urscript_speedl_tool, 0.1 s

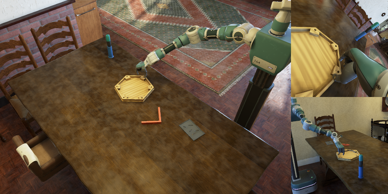R -57 1183 1363, 2 100 1, -84 1 54, 33, tips 15 14 124, 15 80 125, 6 44 74, -10 40 66, -22 39 59. Base. Camera 2011, -1 72 69, 100 2 0

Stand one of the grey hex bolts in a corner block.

speedl(in_tool([0.000, 0.000, 0.000, 0.00, 0.00, 0.00]), a=5)
rq_move(162)
set_thumb([-0.002, -0.021, 0.000])
set_index([-0.010, 0.022, 0.000])
set_middle([0.000, 0.000, 0.000])
set_ring([0.000, 0.000, 0.000])
set_little([0.000, 0.000, 0.000])
set_base([0.000, 0.000, 0.00])
